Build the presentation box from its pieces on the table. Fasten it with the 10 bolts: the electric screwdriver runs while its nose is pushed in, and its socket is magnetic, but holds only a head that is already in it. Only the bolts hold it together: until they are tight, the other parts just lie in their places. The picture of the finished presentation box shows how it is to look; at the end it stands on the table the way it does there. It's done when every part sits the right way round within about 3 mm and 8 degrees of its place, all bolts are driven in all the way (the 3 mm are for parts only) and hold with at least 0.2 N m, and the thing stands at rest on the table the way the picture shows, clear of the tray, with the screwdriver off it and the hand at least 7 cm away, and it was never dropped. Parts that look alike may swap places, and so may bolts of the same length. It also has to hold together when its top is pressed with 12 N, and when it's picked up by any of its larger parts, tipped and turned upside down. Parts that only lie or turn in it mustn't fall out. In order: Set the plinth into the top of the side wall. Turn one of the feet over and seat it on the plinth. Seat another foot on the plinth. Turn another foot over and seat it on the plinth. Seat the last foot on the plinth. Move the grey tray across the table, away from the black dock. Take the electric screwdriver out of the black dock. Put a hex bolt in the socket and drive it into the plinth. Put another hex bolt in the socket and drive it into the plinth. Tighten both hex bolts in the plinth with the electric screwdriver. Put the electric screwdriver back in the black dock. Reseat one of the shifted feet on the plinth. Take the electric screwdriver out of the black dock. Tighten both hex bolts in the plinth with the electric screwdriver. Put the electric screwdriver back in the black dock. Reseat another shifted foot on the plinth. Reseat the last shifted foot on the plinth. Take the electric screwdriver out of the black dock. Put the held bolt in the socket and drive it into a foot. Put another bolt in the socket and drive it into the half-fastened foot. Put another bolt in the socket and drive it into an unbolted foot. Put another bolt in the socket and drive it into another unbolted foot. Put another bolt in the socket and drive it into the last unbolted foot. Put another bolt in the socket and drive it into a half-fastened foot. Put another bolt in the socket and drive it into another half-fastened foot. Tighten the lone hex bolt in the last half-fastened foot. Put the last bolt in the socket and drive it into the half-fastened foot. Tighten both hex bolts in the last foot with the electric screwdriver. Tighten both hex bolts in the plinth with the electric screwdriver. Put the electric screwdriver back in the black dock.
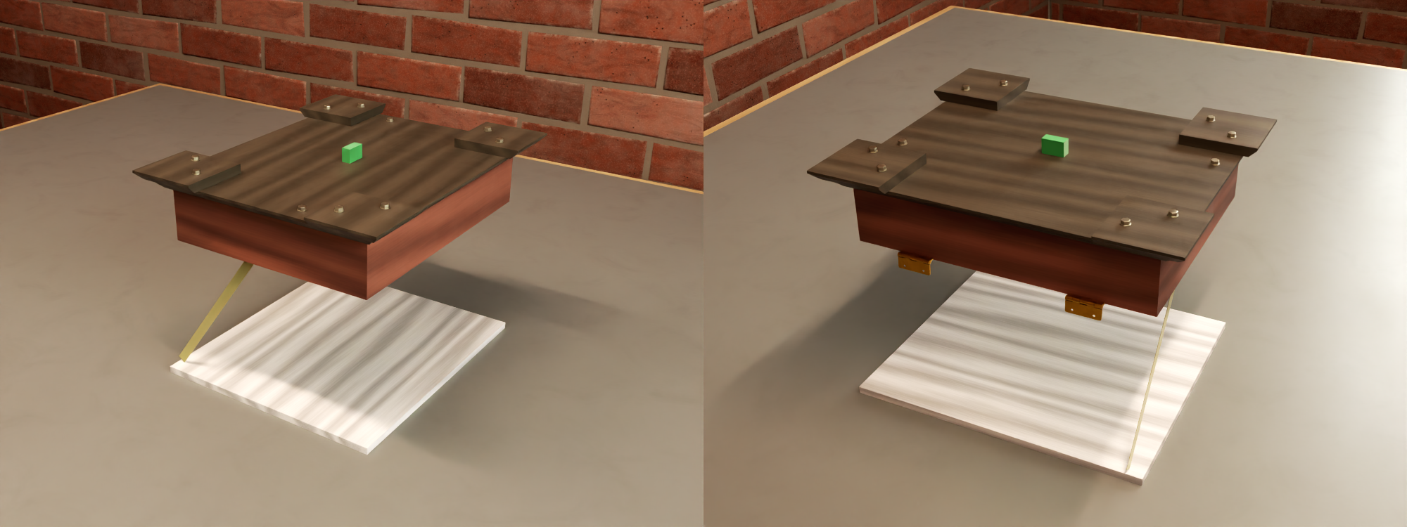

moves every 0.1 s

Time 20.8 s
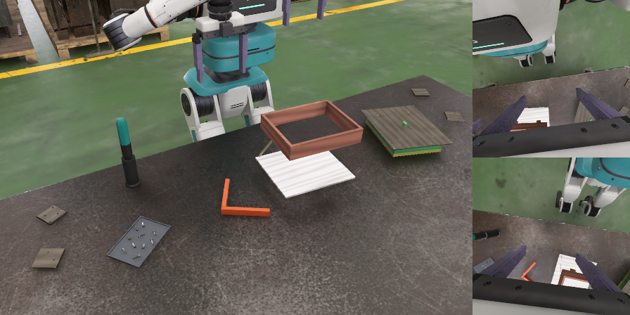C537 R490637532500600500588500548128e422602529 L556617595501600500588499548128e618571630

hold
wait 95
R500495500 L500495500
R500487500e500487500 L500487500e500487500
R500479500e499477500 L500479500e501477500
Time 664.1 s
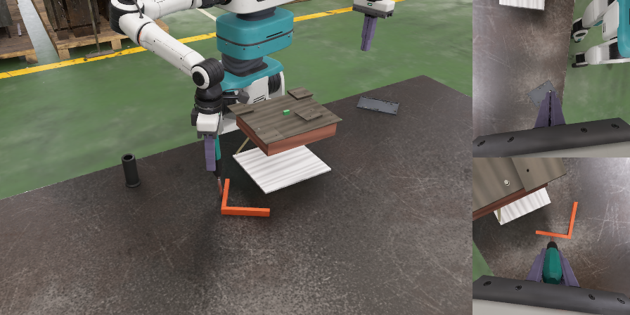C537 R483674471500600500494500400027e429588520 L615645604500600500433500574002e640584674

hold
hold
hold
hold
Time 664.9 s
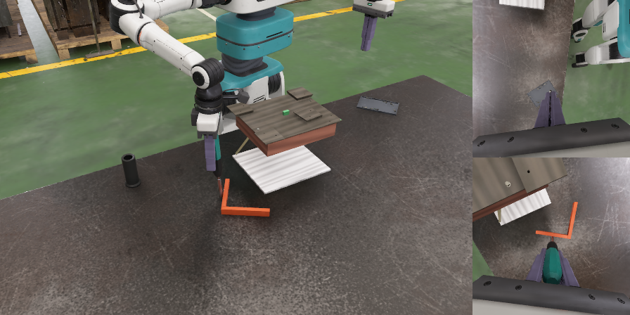C537 R483674471500600500494500400027e429588520 L615645604500600500433500574002e640584674

hold
hold
hold
hold
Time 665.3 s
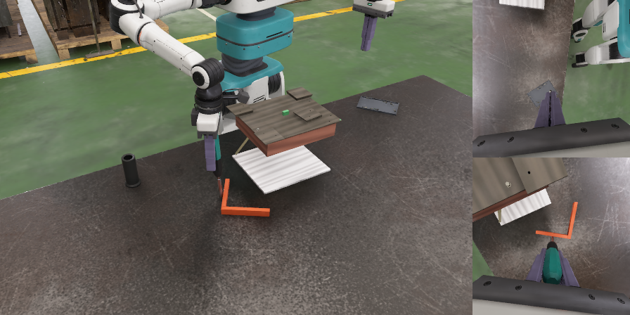C537 R483674471500600500494500400027e429588520 L615645604500600500433500574002e640584674

R500499500500500500508
hold
hold
hold
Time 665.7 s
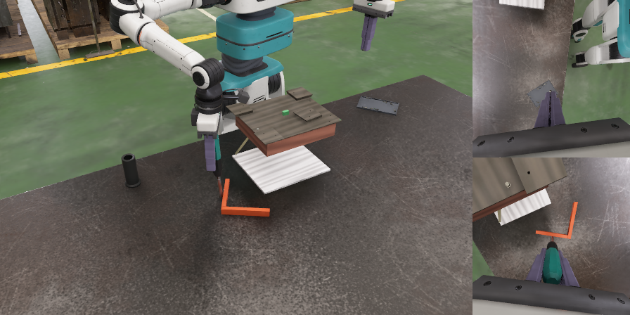C537 R483674471500600500494500400027e429588520 L615645604500600500433500574002e640584674

hold
hold
hold
hold
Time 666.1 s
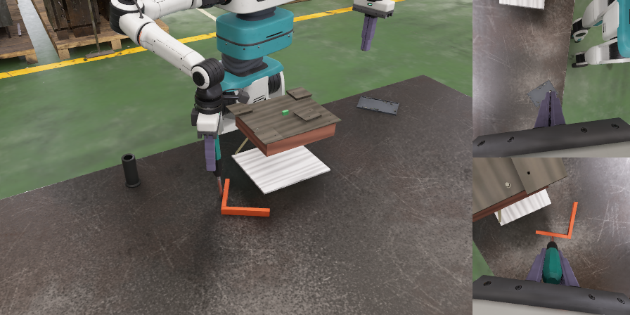C537 R483674471500600500494500400027e429588520 L615645604500600500433500574002e640584674

hold
hold
hold
hold
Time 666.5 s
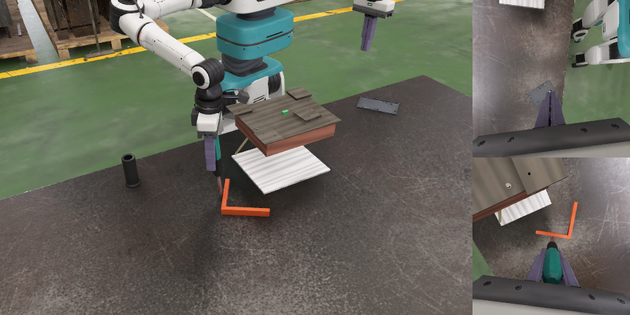C537 R483674471500600500494500400027e429588519 L615645604500600500433500574002e640584674

hold
hold
hold
R501499500
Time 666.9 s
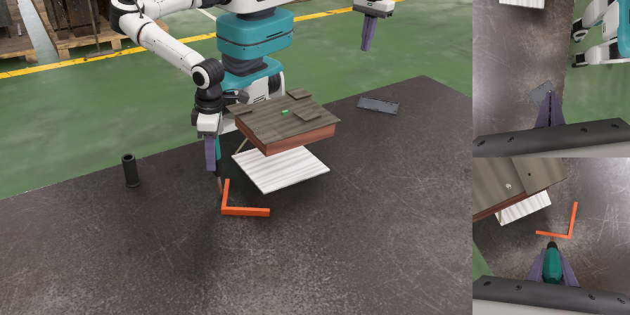C537 R483674471500600500494500400027e429588519 L615645604500600500433500574002e640584674

R502499500
R503499500
R504499499
R505499499500500499500
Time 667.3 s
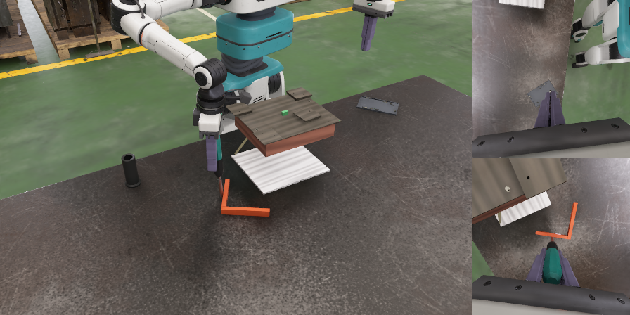C537 R484674471499600501494501400027e430588519 L615645604500600500433500574002e640584674

R507499499
R507498500
R507498501
R508498501
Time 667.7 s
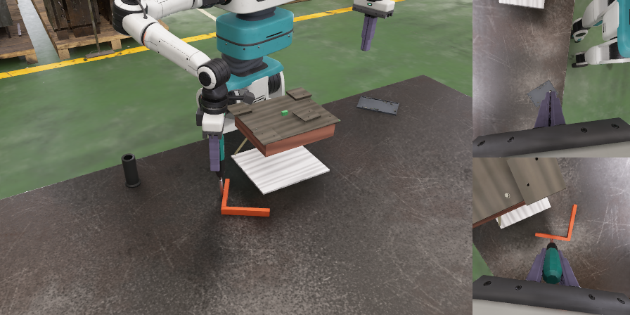C537 R486674471499600500494500400027e432587518 L615645604500600500433500574002e640584674

R508499500
R508498500
R506498501
hold
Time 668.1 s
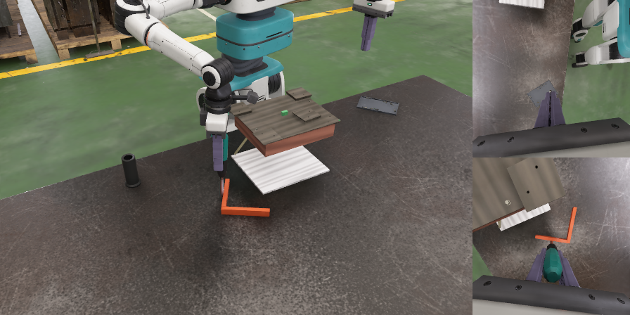C537 R488674471498600500494500400027e433587517 L615645604500600500433500574002e640584674

hold
R501498500
R500498501
hold
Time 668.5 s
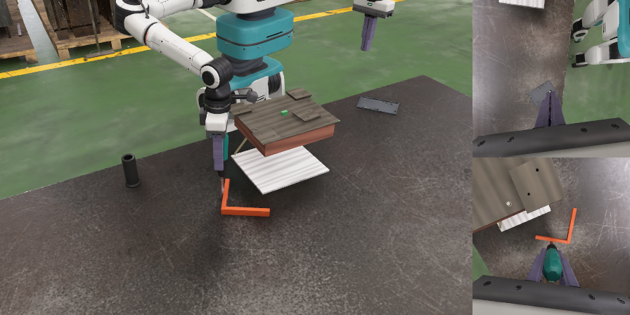C537 R489673471500600500494500400027e433587517 L615645604500600500433500574002e640584674

hold
R500499500
hold
hold
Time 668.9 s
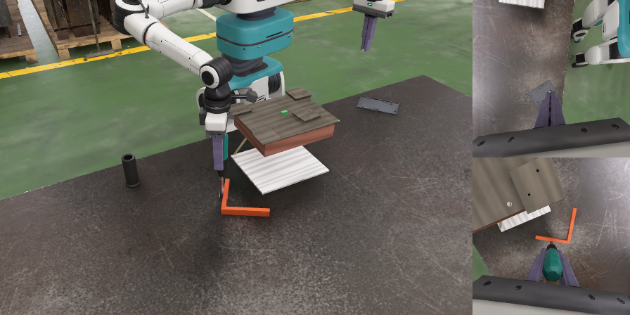C537 R489673471500600501494501400027e432587517 L615645604500600500433500574002e640584674

hold
hold
hold
hold
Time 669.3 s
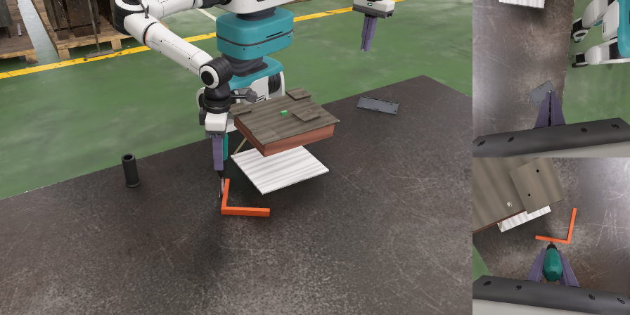C537 R489673471500600501494501400027e432587517 L615645604500600500433500574002e640584674

hold
hold
R500499500500500500490
hold
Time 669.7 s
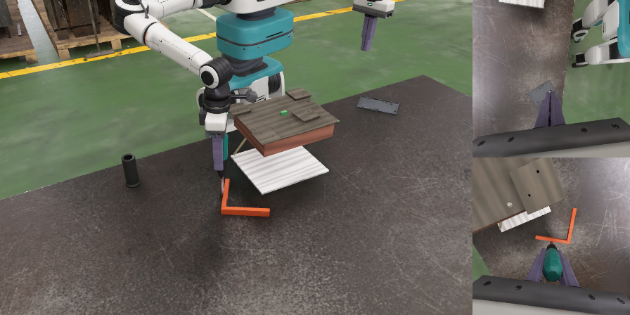C537 R489673471500600501494501400027e432587517 L615645604500600500433500574002e640584674

hold
hold
hold
hold
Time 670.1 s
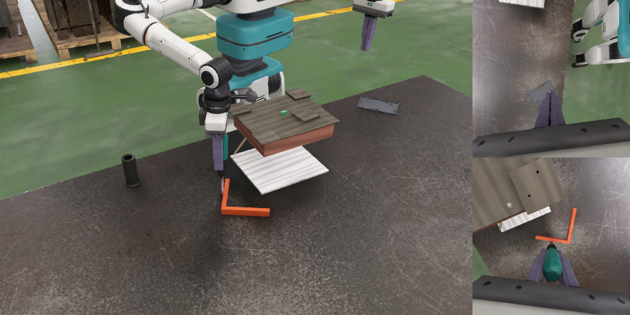C537 R488673471500600501494501400027e432587517 L615645604500600500433500574002e640584674

hold
hold
hold
hold
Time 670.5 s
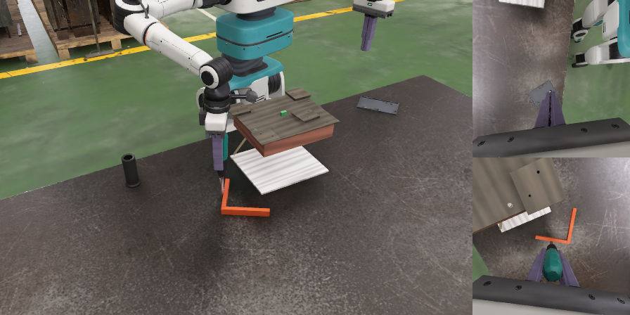C537 R488673471500600501494501400027e432587517 L615645604500600500433500574002e640584674

hold
hold
hold
hold
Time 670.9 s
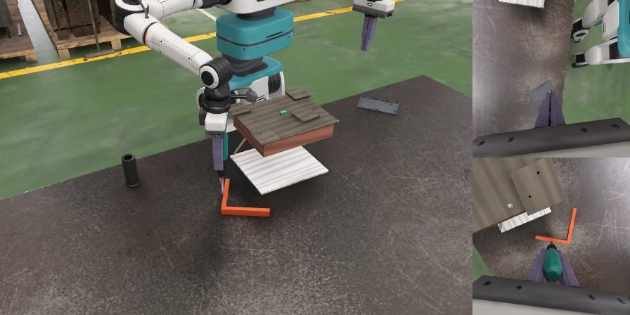C537 R488673471500600501494501400027e432587517 L615645604500600500433500574002e640584674

hold
hold
hold
hold
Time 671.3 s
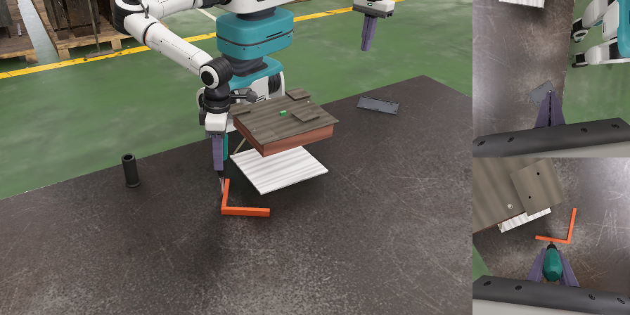C537 R488673471500600501494501400027e432587517 L615645604500600500433500574002e640584674

hold
hold
hold
hold
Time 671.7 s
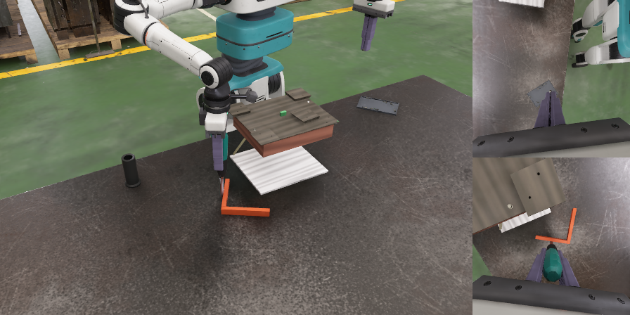C537 R488673471500600501494501400027e432587517 L615645604500600500433500574002e640584674

hold
hold
hold
hold
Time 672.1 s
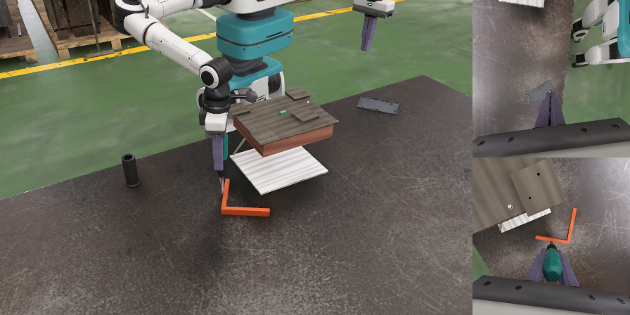C537 R488673471500600501494501400027e432587517 L615645604500600500433500574002e640584674

hold
hold
hold
hold
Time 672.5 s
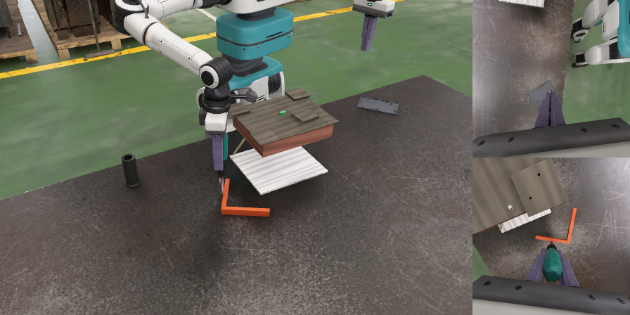C537 R488673471500600501494501400027e432587517 L615645604500600500433500574002e640584674

hold
hold
hold
hold
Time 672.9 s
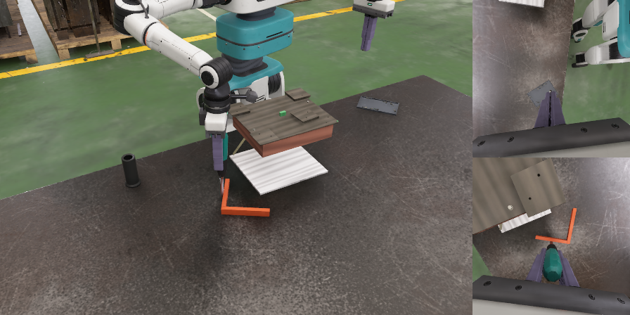C537 R488673471500600501494501400027e432587517 L615645604500600500433500574002e640584674

hold
hold
hold
hold
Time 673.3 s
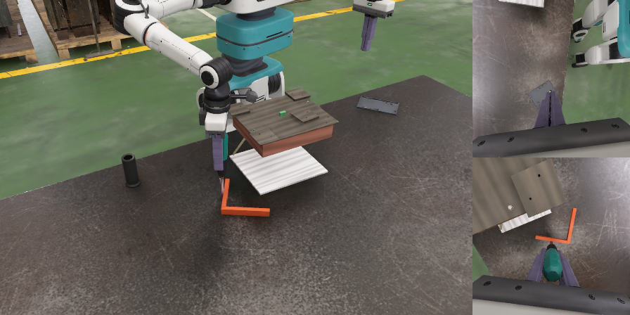C537 R488673471500600501494501400027e432587517 L615645604500600500433500574002e640584674

hold
hold
hold
hold
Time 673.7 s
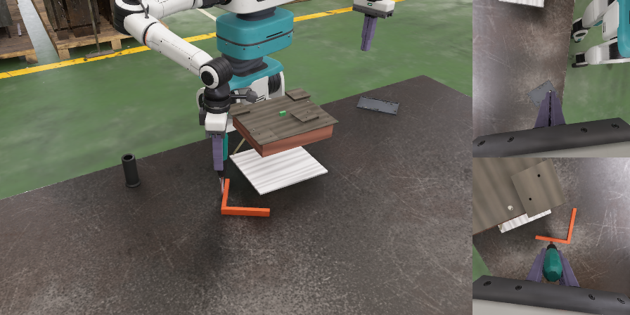C537 R488673471500600501494501400027e432587517 L615645604500600500433500574002e640584674

hold
hold
hold
hold
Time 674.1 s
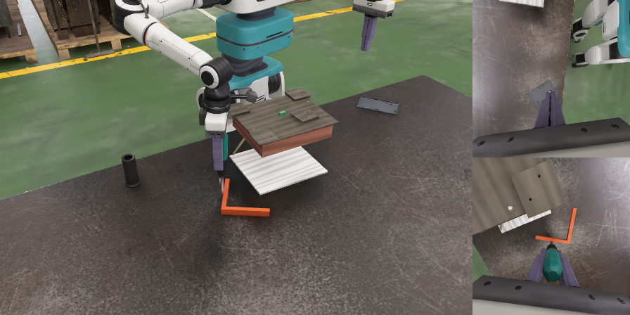C537 R488673471500600501494501400027e432587517 L615645604500600500433500574002e640584674

hold
hold
hold
hold
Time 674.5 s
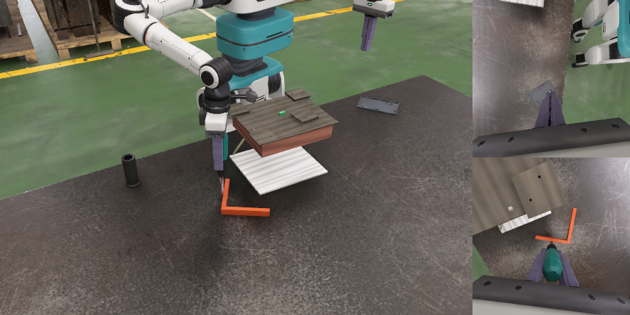C537 R488673471500600501494501400027e432587517 L615645604500600500433500574002e640584674

hold
hold
hold
hold
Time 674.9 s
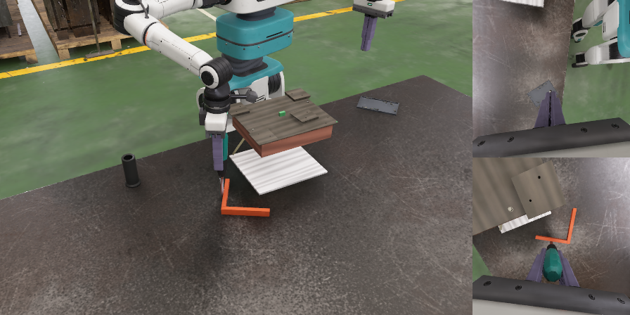C537 R488673471500600501494501400027e432587517 L615645604500600500433500574002e640584674

hold
hold
hold
hold
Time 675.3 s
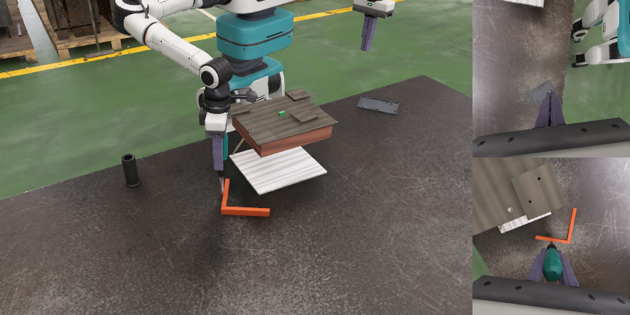C537 R488673471500600501494501400027e432587517 L615645604500600500433500574002e640584674

hold
hold
hold
hold
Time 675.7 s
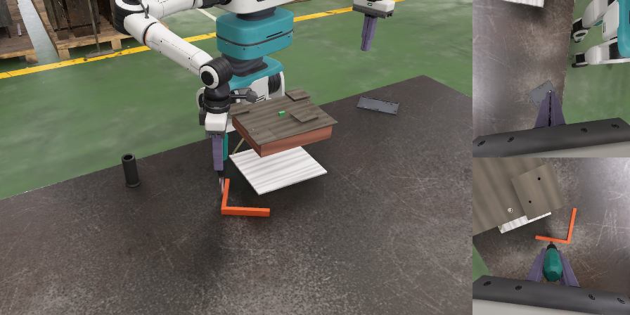C537 R488673471500600501494501400027e432587517 L615645604500600500433500574002e640584674

hold
hold
hold
hold
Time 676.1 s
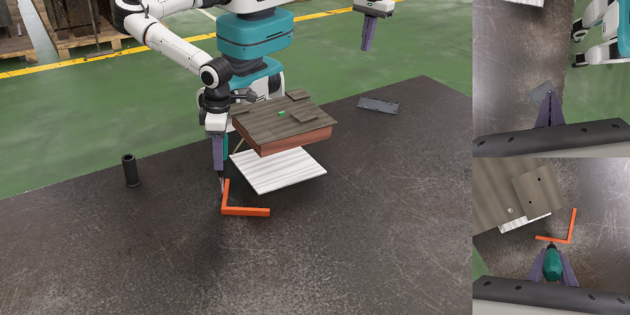C537 R488673471500600501494501400027e432587517 L615645604500600500433500574002e640584674

hold
hold
hold
hold
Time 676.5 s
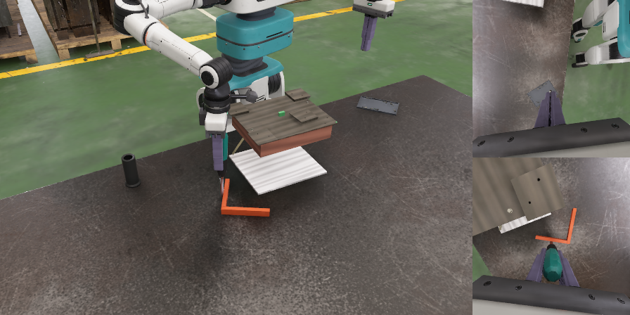C537 R488673471500600501494501400027e432587517 L615645604500600500433500574002e640584674

hold
hold
hold
hold
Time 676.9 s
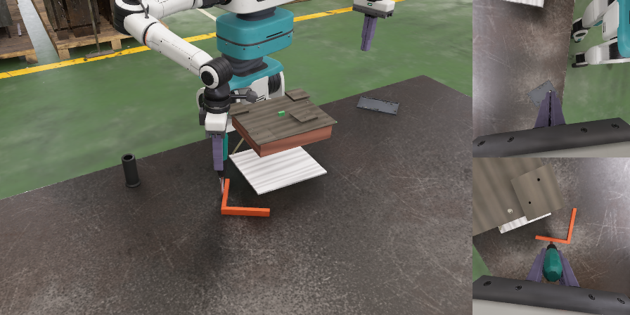C537 R488673471500600501494501400027e432587517 L615645604500600500433500574002e640584674

hold
hold
hold
hold
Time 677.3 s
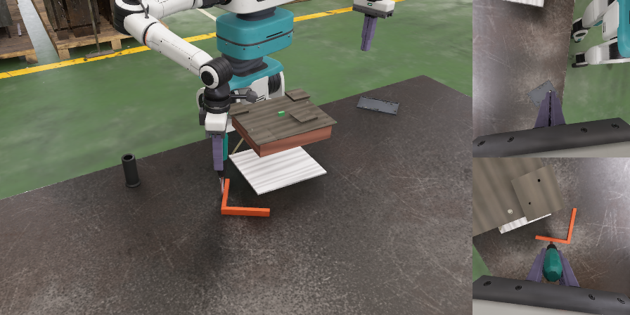C537 R488673471500600501494501400027e432587517 L615645604500600500433500574002e640584674

hold
hold
hold
hold
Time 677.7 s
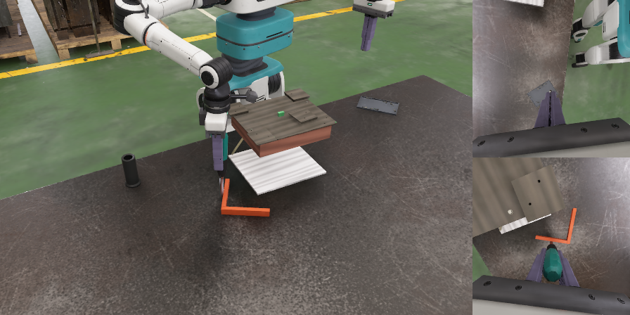C537 R488673471500600501494501400027e432587517 L615645604500600500433500574002e640584674

hold
hold
hold
hold
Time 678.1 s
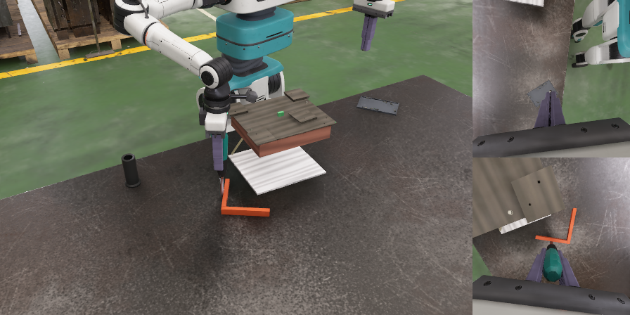C537 R488673471500600501494501400027e432587517 L615645604500600500433500574002e640584674

hold
hold
hold
hold
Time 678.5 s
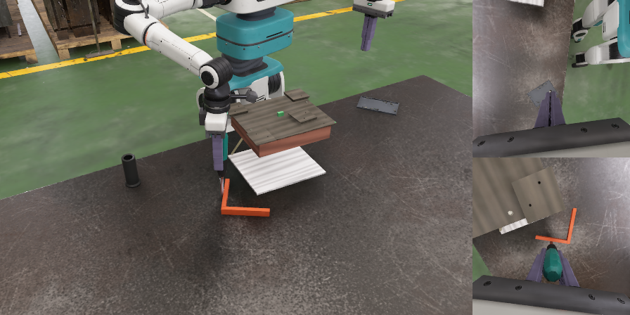C537 R488673471500600501494501400027e432587517 L615645604500600500433500574002e640584674

hold
hold
hold
hold
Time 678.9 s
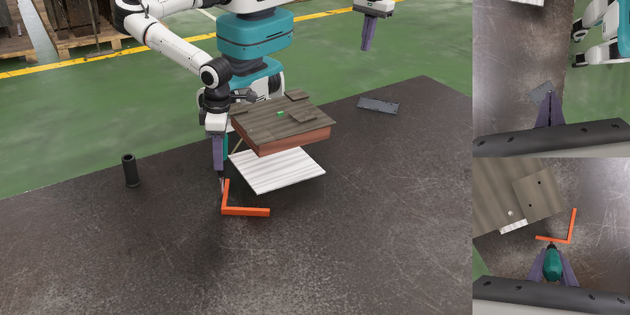C537 R488673471500600501494501400027e432587517 L615645604500600500433500574002e640584674

hold
hold
hold
hold
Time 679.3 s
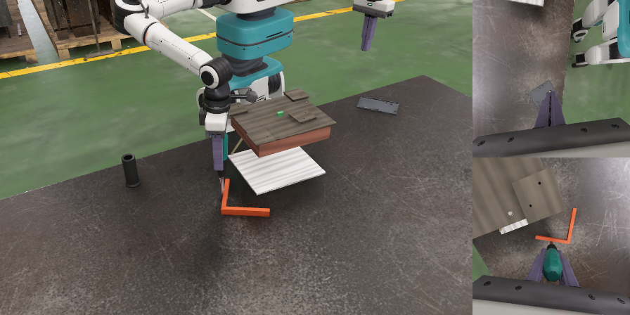C537 R488673471500600501494501400027e432587517 L615645604500600500433500574002e640584674

hold
hold
hold
hold
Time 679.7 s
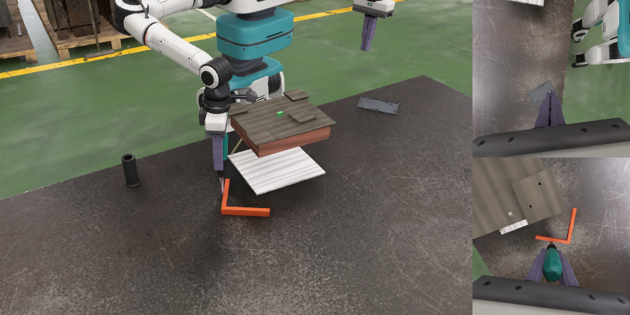C537 R488673471500600501494501400027e432587517 L615645604500600500433500574002e640584674

hold
hold
hold
hold
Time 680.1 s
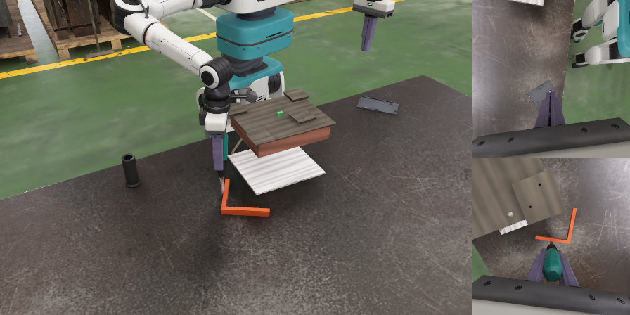C537 R488673471500600501494501400027e432587517 L615645604500600500433500574002e640584674

hold
hold
hold
hold
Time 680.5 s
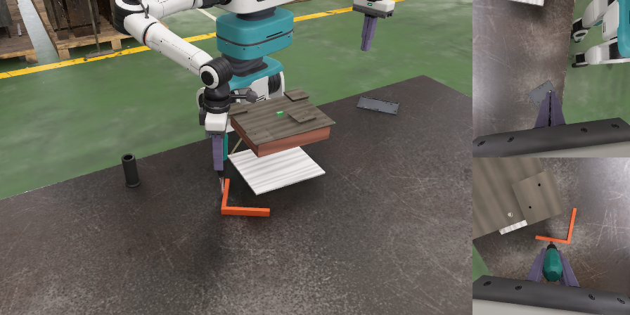C537 R488673471500600501494501400027e432587517 L615645604500600500433500574002e640584674

hold
hold
hold
hold
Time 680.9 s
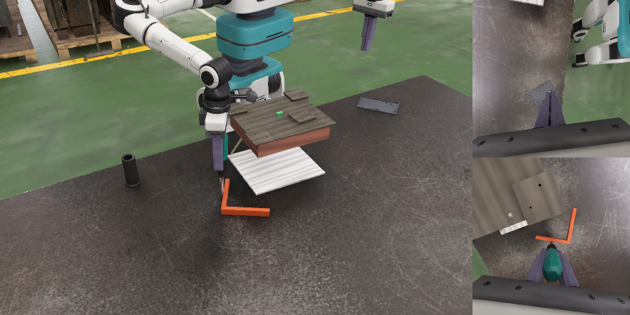C537 R488673471500600501494501400027e432587517 L615645604500600500433500574002e640584674

hold
hold
hold
hold
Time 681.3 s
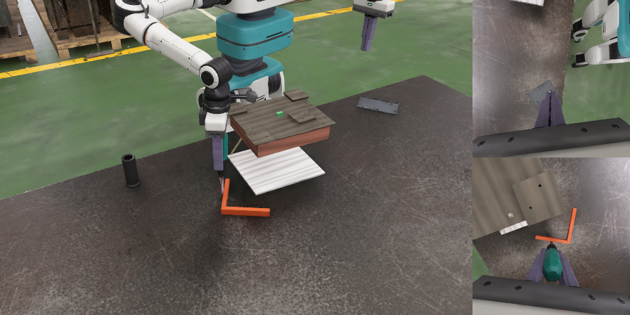C537 R488673471500600501494501400027e432587517 L615645604500600500433500574002e640584674

hold
hold
hold
hold
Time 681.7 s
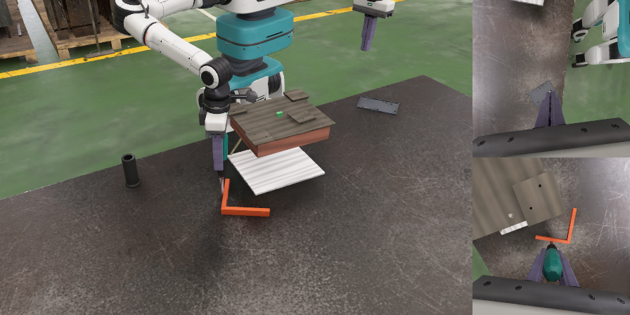C537 R488673471500600501494501400027e432587517 L615645604500600500433500574002e640584674

hold
hold
hold
hold
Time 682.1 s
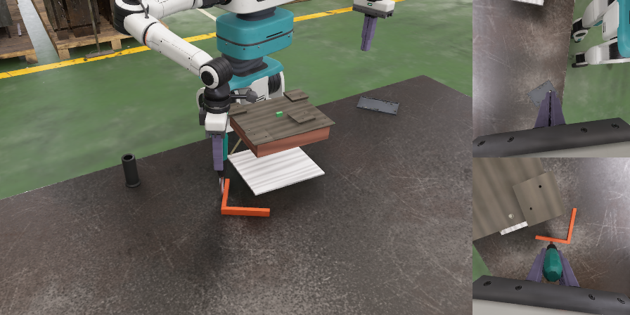C537 R488673471500600501494501400027e432587517 L615645604500600500433500574002e640584674

hold
hold
hold
L498500498
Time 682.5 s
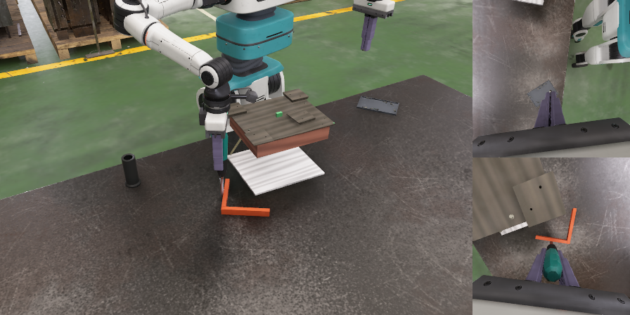C537 R488673471500600501494501400027e432587517 L615645604500600500433500574002e640584674

R498498501 L495501495500501500500
R496493501 L489502488500502500500
R494488501 L482502479500503500500
R495479500 L475503471500503500500
